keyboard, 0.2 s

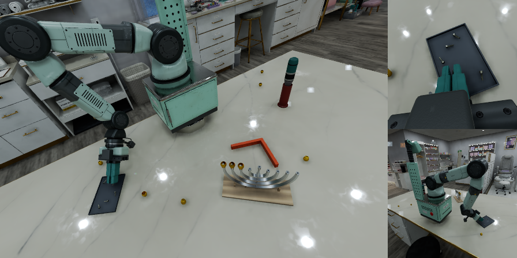R -389 538 344, -12 66 -74, -99 0 17, 6. Camera 1330, -10 68 72, 99 15 0

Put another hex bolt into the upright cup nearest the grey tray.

> d10 r15 s7 i10 l2 x1
